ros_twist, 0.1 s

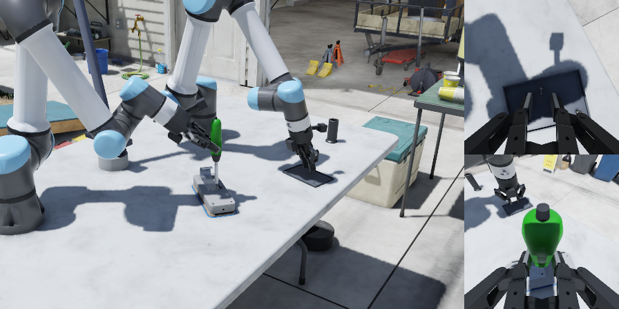R 413 5 180, 60 52 -61, 66 -75 1, 31. L 571 337 44, 16 30 -94, 88 -47 0, 30. Camera 1243 -1134 758, -51 76 -40, 83 56 2

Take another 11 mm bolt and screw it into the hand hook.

right_twist: {linear: {x: 0.004, y: -0.005, z: -0.019}, angular: {x: 0.00, y: 0.00, z: 0.00}}
right_gripper: {position: 0.022}
left_twist: {linear: {x: 0.000, y: 0.000, z: 0.000}, angular: {x: 0.00, y: 0.00, z: 0.00}}
left_gripper: {position: 0.030}
